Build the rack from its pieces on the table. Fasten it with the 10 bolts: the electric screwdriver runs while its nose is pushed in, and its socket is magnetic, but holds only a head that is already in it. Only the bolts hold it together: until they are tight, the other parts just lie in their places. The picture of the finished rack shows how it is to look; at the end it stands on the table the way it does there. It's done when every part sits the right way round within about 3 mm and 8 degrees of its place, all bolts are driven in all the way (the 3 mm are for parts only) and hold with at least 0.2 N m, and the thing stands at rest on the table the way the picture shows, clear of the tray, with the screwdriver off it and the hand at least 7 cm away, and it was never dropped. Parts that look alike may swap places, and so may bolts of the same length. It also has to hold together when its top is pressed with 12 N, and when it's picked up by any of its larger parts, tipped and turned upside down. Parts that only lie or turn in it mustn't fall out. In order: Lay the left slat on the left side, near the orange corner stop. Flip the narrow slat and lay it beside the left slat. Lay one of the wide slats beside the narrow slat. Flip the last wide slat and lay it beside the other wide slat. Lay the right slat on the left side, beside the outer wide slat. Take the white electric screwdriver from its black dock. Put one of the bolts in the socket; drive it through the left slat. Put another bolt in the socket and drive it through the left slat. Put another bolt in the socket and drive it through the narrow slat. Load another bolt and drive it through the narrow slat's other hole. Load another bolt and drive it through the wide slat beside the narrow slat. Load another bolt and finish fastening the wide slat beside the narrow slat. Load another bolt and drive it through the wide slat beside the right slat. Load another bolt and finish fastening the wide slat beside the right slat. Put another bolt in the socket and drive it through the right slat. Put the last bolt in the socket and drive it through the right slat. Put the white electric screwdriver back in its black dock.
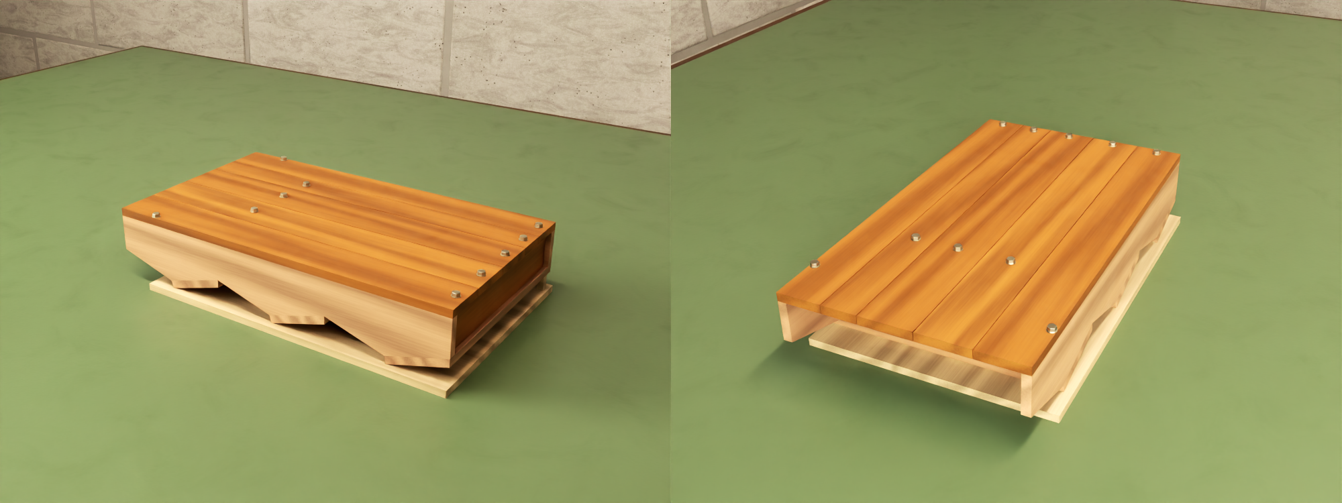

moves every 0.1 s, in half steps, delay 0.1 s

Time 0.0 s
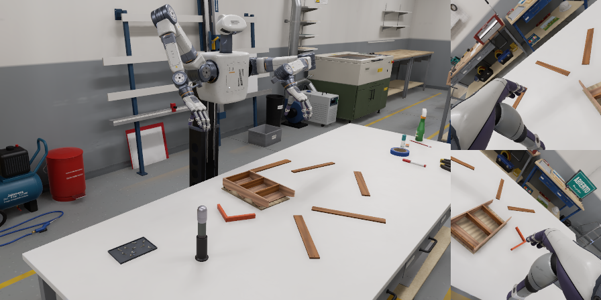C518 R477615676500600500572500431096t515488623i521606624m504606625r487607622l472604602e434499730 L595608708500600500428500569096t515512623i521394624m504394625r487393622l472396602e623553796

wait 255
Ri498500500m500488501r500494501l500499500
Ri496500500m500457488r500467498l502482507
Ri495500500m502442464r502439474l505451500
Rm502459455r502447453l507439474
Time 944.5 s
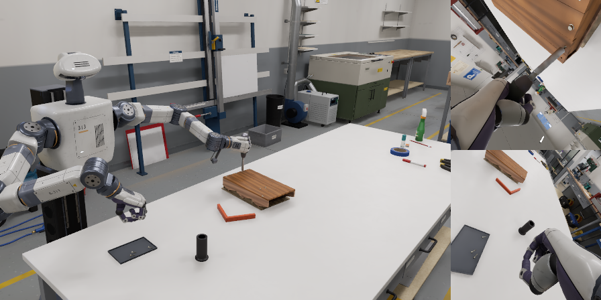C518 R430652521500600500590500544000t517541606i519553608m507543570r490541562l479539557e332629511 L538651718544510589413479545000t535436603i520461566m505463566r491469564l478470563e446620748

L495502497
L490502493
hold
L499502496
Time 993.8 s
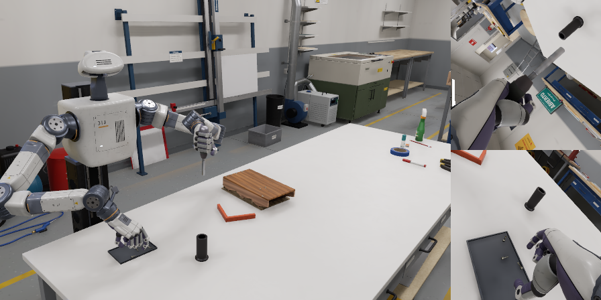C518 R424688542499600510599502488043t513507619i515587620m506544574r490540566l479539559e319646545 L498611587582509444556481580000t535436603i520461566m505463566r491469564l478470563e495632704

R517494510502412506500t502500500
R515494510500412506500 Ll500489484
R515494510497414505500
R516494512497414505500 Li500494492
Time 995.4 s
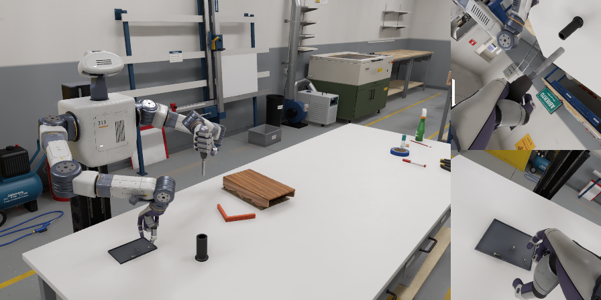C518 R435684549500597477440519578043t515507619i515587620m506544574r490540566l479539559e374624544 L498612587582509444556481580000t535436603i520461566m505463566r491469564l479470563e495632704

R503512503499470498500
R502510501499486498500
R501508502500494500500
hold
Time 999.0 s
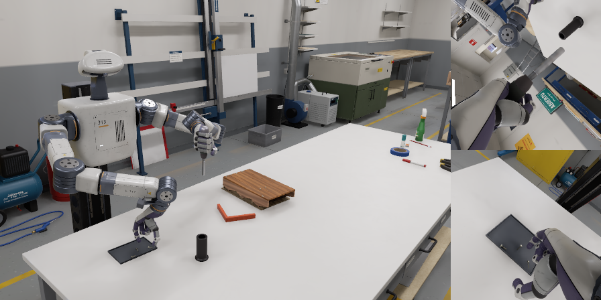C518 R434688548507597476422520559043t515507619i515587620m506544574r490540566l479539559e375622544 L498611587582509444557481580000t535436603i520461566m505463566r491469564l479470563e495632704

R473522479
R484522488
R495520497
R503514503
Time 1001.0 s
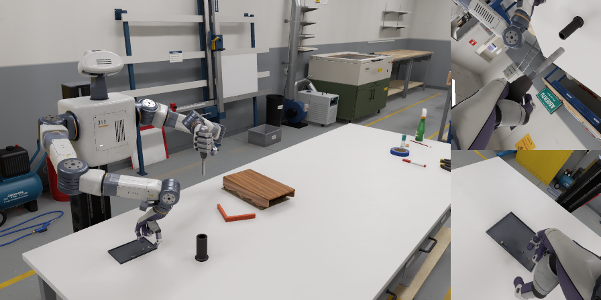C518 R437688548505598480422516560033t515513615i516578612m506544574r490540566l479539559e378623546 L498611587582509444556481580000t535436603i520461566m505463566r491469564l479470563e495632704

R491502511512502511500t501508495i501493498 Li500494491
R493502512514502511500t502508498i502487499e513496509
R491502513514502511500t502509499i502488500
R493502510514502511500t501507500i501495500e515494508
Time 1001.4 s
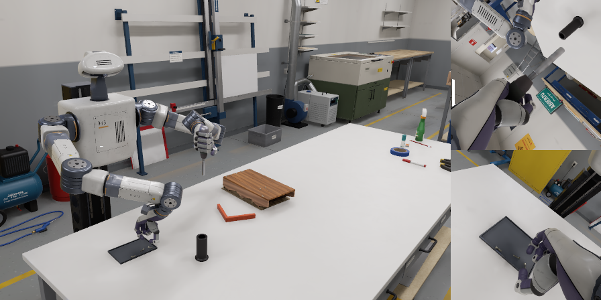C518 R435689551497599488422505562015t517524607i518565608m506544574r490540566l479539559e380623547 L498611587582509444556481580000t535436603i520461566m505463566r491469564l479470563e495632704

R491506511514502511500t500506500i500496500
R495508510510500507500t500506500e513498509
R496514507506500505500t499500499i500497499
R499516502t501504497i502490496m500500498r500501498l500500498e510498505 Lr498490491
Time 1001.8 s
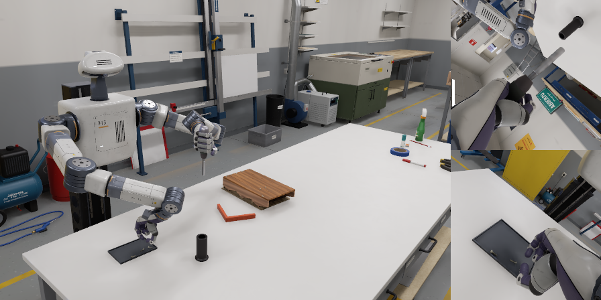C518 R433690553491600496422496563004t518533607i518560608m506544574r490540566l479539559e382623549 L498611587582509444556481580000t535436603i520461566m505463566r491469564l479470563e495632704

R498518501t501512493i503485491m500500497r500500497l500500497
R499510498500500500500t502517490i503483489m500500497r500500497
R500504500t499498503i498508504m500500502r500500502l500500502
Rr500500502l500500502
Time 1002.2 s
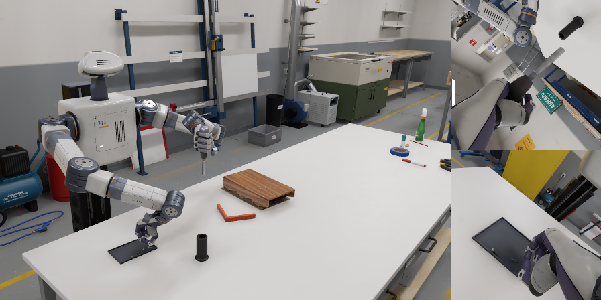C518 R433693553490599496422495563000t518539603i520550603m506544571r490540563l479539557e383623549 L498612587582509444556481580000t535436603i520461566m505463566r491469564l478470563e495632704

Rm500500503l500500502
Rt500498501r500500501
Li501494492
hold
hold
hold
Li500494492
hold
hold
hold
hold
hold
hold
Lr499489491
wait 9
Lm499492495
R498504499
R494506495 Li500494492
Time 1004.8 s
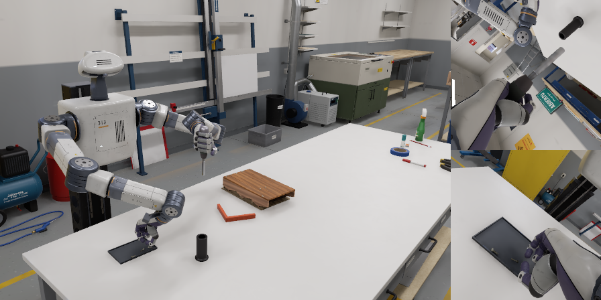C518 R433693553490599496422495563000t517535606i518558607m506543574r490540566l479539559e384623550 L498611587582509444556481580000t535436603i520461566m505463567r491469564l479470563e495632704

R492510494
R492510494
R494510495 Lm500492494
R494510495
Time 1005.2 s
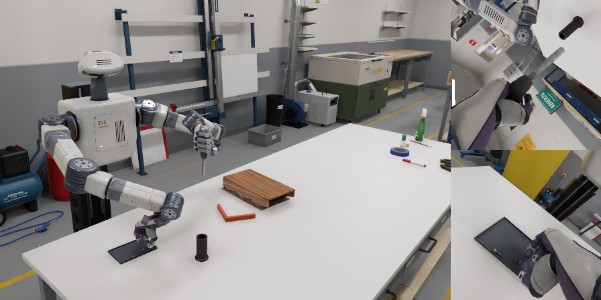C518 R432694552490599496422495563000t517535606i518558607m506543574r490540566l479539559e383624549 L498611587582509444557481580000t535436603i520461566m505463567r491469564l478470563e495632704

R494510493
R494510493
R494510495
R497510497
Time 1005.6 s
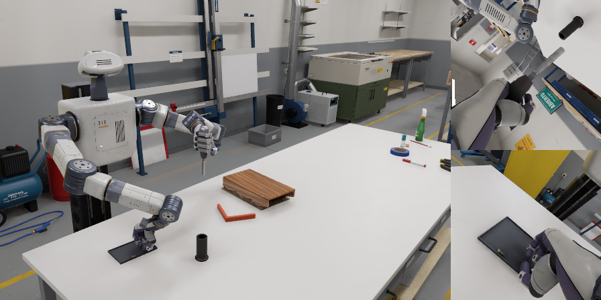C518 R431696551490599496422495563000t517535606i518558607m506543574r490540566l479539559e382625549 L498611587582509444557481580000t535436603i520461566m505463567r491469564l479470563e495632704

R498510499
R500508500
R500508500
R500500500
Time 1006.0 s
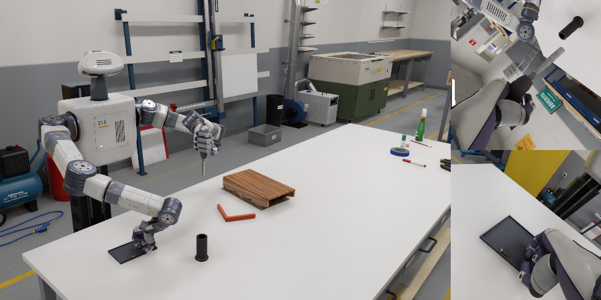C518 R430698551490599496422495563000t518536606i518558607m506543574r490540566l479539559e382626549 L498611587582509444556481580000t535436603i520461566m505463567r491469564l479470563e495632704

hold
Rt500499501
Rt500499501
Lr498490491
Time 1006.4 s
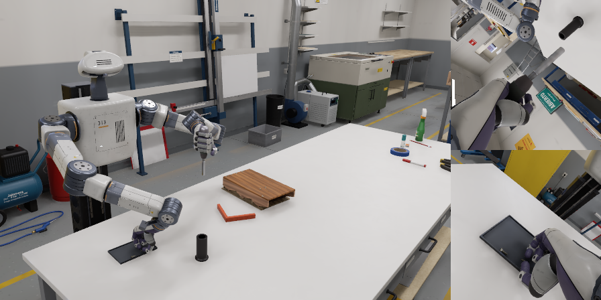C518 R430698551491599496422495563000t518536606i518558607m506543574r490540566l479539559e382626549 L498611587582509444556481580000t535436603i520461566m505463567r491469564l479470563e495632704

hold
Rt500499501
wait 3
R497502503
R493502506
R490504507t499499501
R488504508
R488504508
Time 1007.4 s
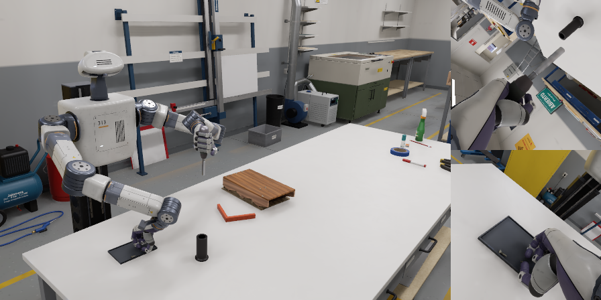C518 R429698552491599496422495563001t518535607i518558607m506543574r490540566l479539559e381626549 L498611587582509444557481580000t535436603i520461566m505463567r491469564l478470563e495632704

R490502509t500502500i500499500
R493502506t500502499m500500499
R495504504t501504498i501497499m500500497r500500498l500500498
Rt501506496i501495497r500500497l501500497 Lm500492493
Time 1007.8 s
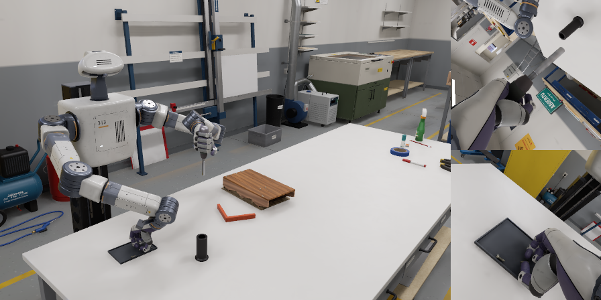C518 R427698553491599496422495563000t517536607i518557607m506543574r490540566l479539559e379626547 L498611587582509444557481580000t535436603i520461566m505463567r491469564l478470563e495632704

R500504500t501505497m500500497r500500497
Ri501496498m500500497r500500497l501501497
R501502502m500500497r500500497
R500504500t500503500m500500497r500500497l500500498 Lr499489492
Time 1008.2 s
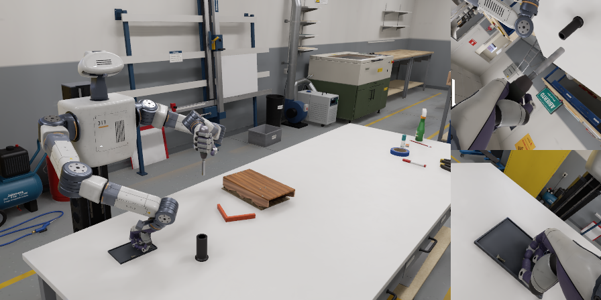C518 R427699553491599496422495563000t518540604i520554606m506544570r490540562l479540555e379627547 L498612587582509444556481580000t535436603i520461566m506463566r491469564l479470563e495632704

R500506500i500497499m500500497r500500497l500500498
Rm500500497l500500498
Ri500496499m500500497r500501497l500501498 Lm499492494
Rm500500497
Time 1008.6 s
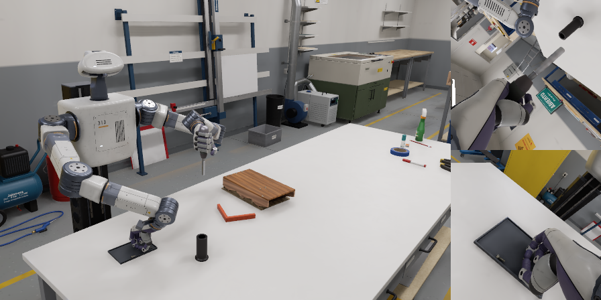C518 R427699553491599496422495563000t518541604i519554606m507544566r491540559l479540553e379627547 L498611587582509444556481580000t535436603i520461566m506463566r491468564l479470563e495632704

Rm500501498l500501499
Rr499501499
Rm500501499l500501499 Lm500492494r498490491
Rr499501499
Rr500502499e481588522
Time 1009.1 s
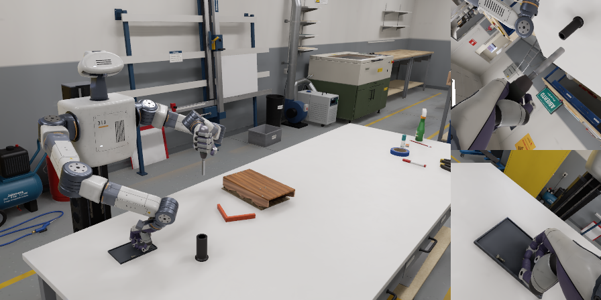C518 R427699553491599496422495563000t518541604i519554606m507545563r490541557l478542551e379627547 L498611587582509444556481580000t535436603i520461566m505463566r491469564l478470563e495632704

hold
Rt501504498i501496498
Li500494493
Rt501503499i501496499
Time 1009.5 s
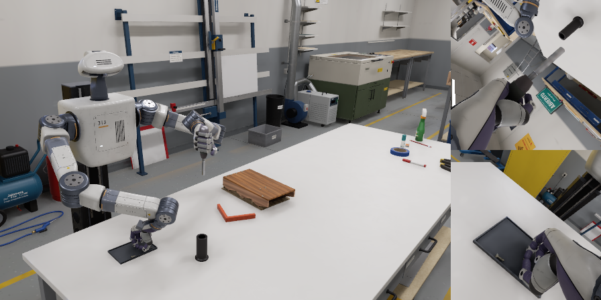C518 R428699553491600497422495563000t517541604i519554606m507545563r490543556l478542551e376637550 L498611587582509444557481580000t535436603i520461566m505463566r491469564l478470563e495632704

Ri500497499 L497498497
R498502499t501502500e501492498 L495496491501502502500
R498496499i500498500 L489492484
R498486499m500500501r500500501l500500501e500480492 L484490480499504504500
R498472499t500501500m500500502e498472486 L478488475500504506500i500494492
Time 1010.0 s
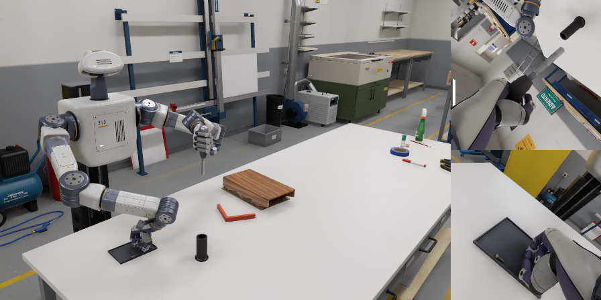C518 R427699553491599496422495563000t518540605i519553607m507545563r490543556l478542551e376636550 L497611586582509443557482580000t535436603i520461566m505463566r491469564l478470563e495631703

R499456498502500499500t500502499r500499502l500499502 L475486472500504506500
R500442500507504496500m500499502 L472486469500504506500r499490491
R502432499510510491500 L474486468500506506500
R501426498514516485500e465472473 L474486468500506506500
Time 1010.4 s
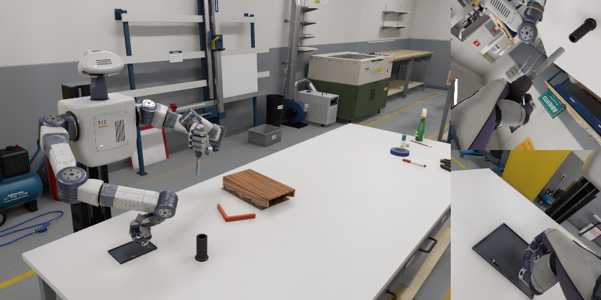C518 R427691553491600498423494563000t518540605i519553607m507545565r490542558l478541553e375632547 L492609580580511441560484578000t535436603i520461566m505463566r491469564l478470563e495631695

R501422498519520480500m500500501 L473484470500506506500
R501420498522522477500 L473484470500504506500
R503420497522524475500r500500501 L472484469499504504500
R505424496522524475500 L472488469500506506500
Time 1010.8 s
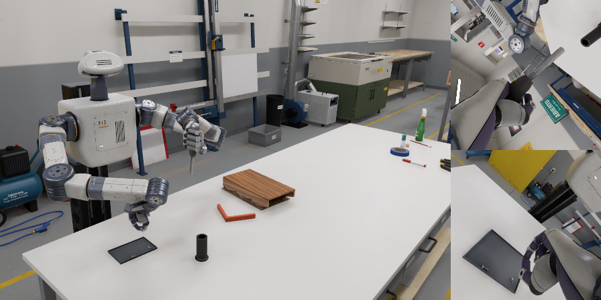C518 R428674553506599512432496573000t518540605i519553607m507544566r490542558l478541553e365626540 L487606573577514438564487576000t535436603i520461566m505463566r491469564l479470563e494630686

R506428498521524473500 L474490468500506506500
R509438502521522471500e452494485 L476488469500506506500
R512452505520520469500 L474488468499504504500
R514464506520520467500 L476488467499506504500
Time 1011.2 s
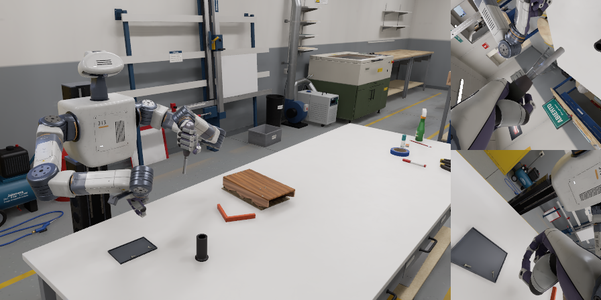C518 R430662553525595521442497582000t518540605i519553607m507544566r490542559l478541553e358625538 L482604568575516435566489574000t535436603i520461566m505463566r491469564l479470563e494630680

R516474506520518467500 L476490467500506506500
R519478507517518466500 L478488469500506506500i501494492
R519480509517518464500 L476490469500504506500
R517482510515518464500 L480494475499504504500
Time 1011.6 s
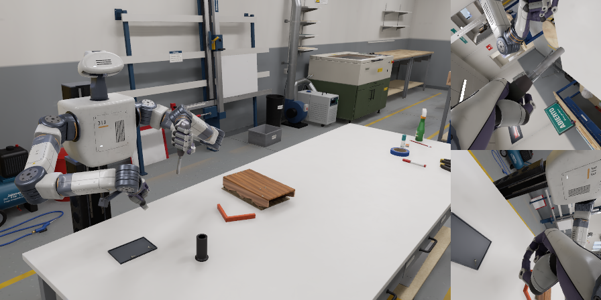C518 R435655555547583528452497588000t518540605i519553607m507544566r490542559l478541553e350628537 L477602561572518433569492572000t535436603i520461566m505463566r491469564l479470563e492628673

R517484510515518464500e455524503 L482496480499504504500
R520482511515516464500 L488500489i500494492
R519480509512518463500 L492504494
R519480509510518464500 L496510499
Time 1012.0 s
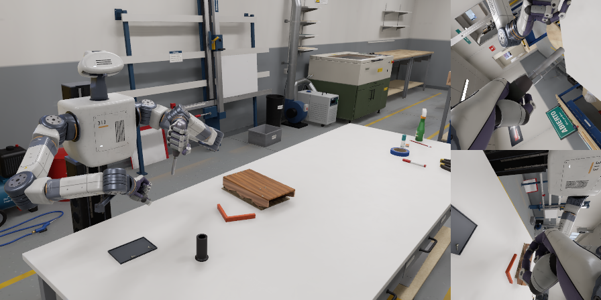C518 R439651557569567529463498593000t518540605i519553607m507544566r490542559l478541553e341633537 L474601557570519431571494570000t535436603i520461566m505463566r491469564l479470563e490628669

R520482511510518462500 L498510501
R520484513510516462500 L501512502
R522484512508516464500 L502512501
R525482514507516467500e481528514 L501512502
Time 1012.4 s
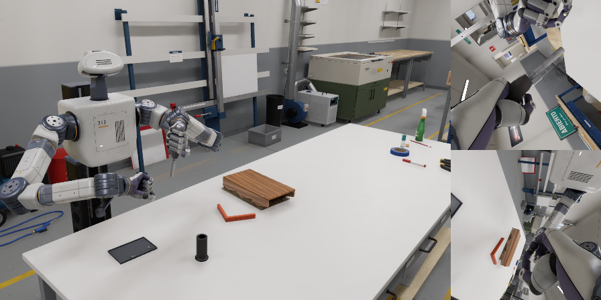C518 R444647559586545523474500597000t518540605i519553607m507544566r490542559l478541553e334640540 L474603556570519431571494570000t535436603i520461566m505463566r491469564l479470563e490630669

R528482517506514471500 L500508500
R531482520503508480500 L500508500
R536484525502504487500 L500510500
R538486522 L501510502
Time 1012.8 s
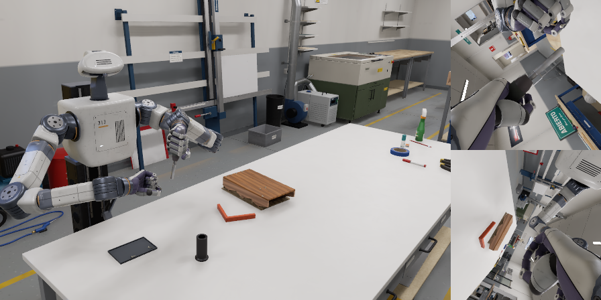C518 R450642562595527517483500598000t518540605i519553607m507544566r490542559l478541553e333645542 L474606556570519431571494570000t535436603i520461566m505463566r491469564l479470563e490631670

R535490521501502498500 L501508502r498490491
R525492516 L498504501
R516494512 L498502501
R506498507 L498500501
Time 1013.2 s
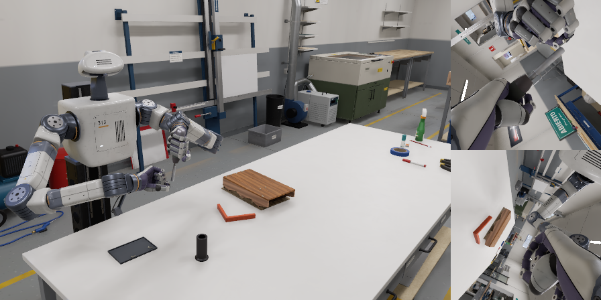C518 R457640566596524516484500599000t518540605i519553607m507544566r490542559l478541553e339646543 L474608557570519431571494570000t535436603i520461566m505463566r491469564l478470563e490632670

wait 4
Li500494491
hold
hold
hold
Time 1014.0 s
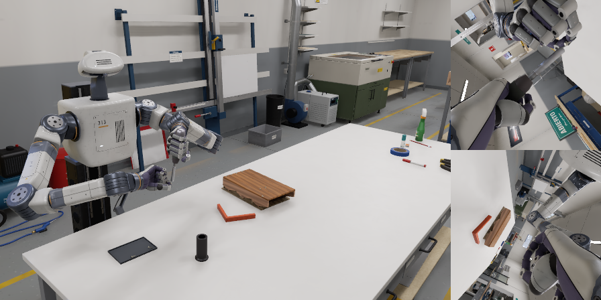C518 R457640566596524516484500599000t518540605i519553607m507544566r490542559l478541553e339646543 L474608557570519431571494570000t535436603i520461566m505463566r491469564l478470563e490632671

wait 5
Li500494492
hold
Lr499489491
hold
Rt500502500
hold
Ri500497498
Rt500502499
hold
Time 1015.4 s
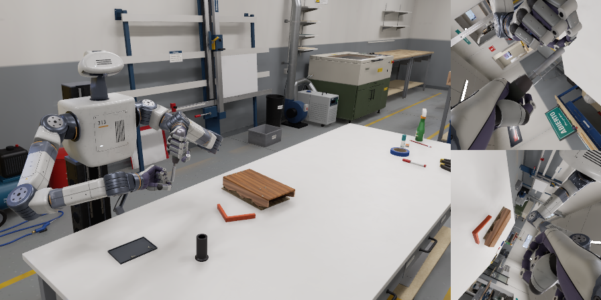C518 R457640566596524516484500599000t518541606i519553607m507544566r490542559l478541553e339646543 L474608557570519431571494570000t535436603i520461566m505463566r491469564l479470563e490632671

hold
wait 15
L498500501
L496504501
L494508502
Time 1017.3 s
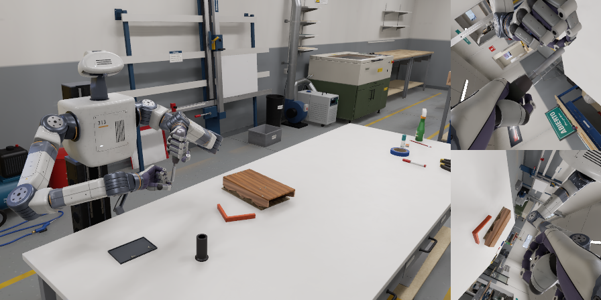C518 R457640566596524516484500599000t518541606i519553607m507544566r490542559l478541553e339646543 L474608557570519431571494570000t535436603i520461566m505463566r491469564l479470563e490632671

L494508502
L498506501
L498504501
L498504501
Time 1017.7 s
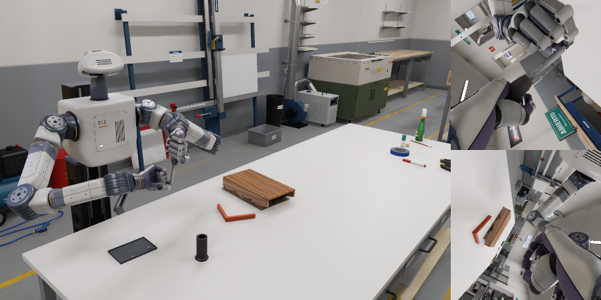C518 R457640566596524516484500599000t518541606i519553607m507544566r490542559l478541553e339646543 L473609557570519431571494570000t535436603i520461566m505463566r491469564l479470563e489633671

L496502501
L496502499
R500498500 L498502499501502502500r498490491
L498502499501506502500
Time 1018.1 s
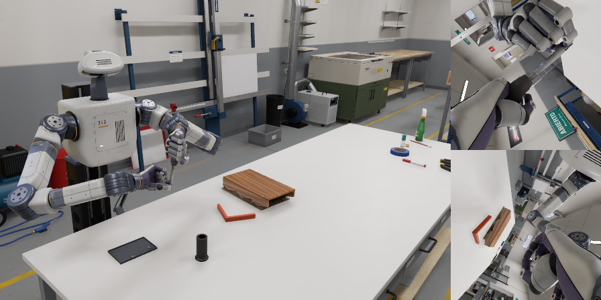C518 R457640566596524516484500599000t518541606i519553607m507544566r490542559l478541553e339646543 L472610557570519431571494570000t535436603i520461566m505463566r491469564l478470563e489634671

L499502496498512501500
L496504495498520499500
L492504494496528499500i501494492
L490502493494536500500
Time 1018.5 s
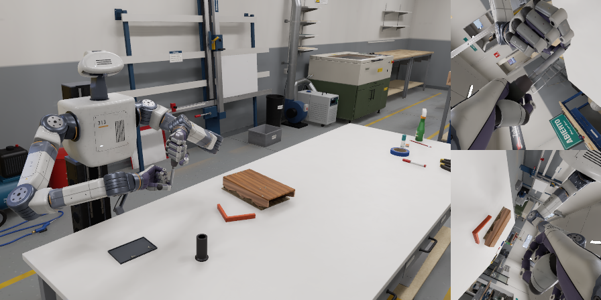C518 R457640566596524516484500599000t518541606i519553607m507544566r490542559l478541553e339646543 L472611555562518424578494563000t535436603i520461566m505463566r491469564l478470563e490633673

L485498490494540500500
L485496490494540502500
L487496491496532501500i500494492
L494498493496520501500
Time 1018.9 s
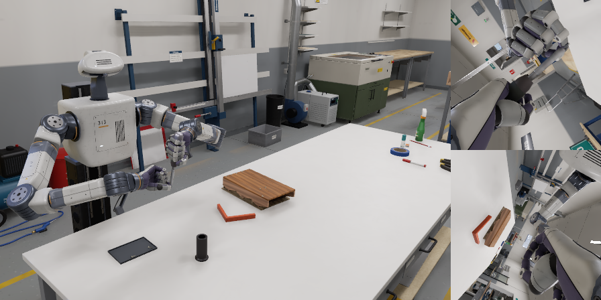C518 R457640566596524516484500599000t518541606i519553607m507544566r490542559l478541553e339646543 L468610553541514410591496541000t535436603i521461566m505463566r491469564l478470563e494627678

L499498498499504502500
L505500503502490501500
L509502508505476503500
L512502511507466502500r499489492
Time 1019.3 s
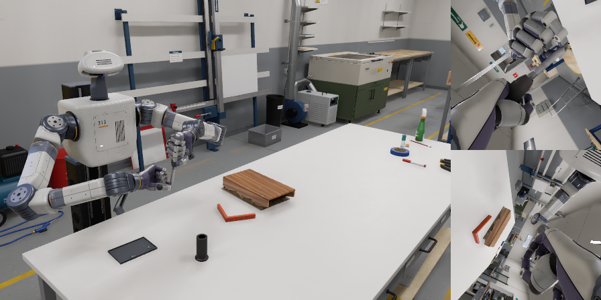C518 R457640566596524516484500599000t518541606i519553607m507544566r490542559l478541553e339646543 L469610553540514409592496540000t535436603i520461566m505463566r491469564l478470563e495625679

L512500511507458502500
L512500511507456502500
L510500512507456502500
L508502514507458502500
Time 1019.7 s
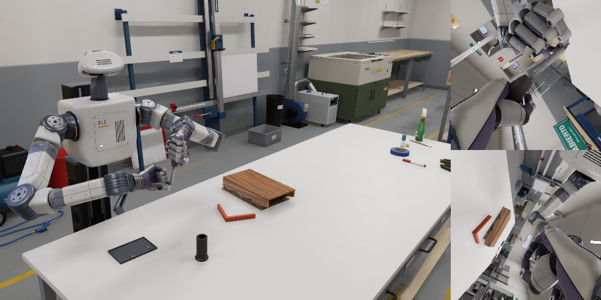C518 R457640566596524516484500599000t518541606i519553607m507544566r490542559l478541553e339646543 L472611555562518424578495562000t535436603i520461566m505463566r491468564l478470563e492631675

L508502514507458502500
L506500515507458502500
L506500515507456502500
L504500515507456502500
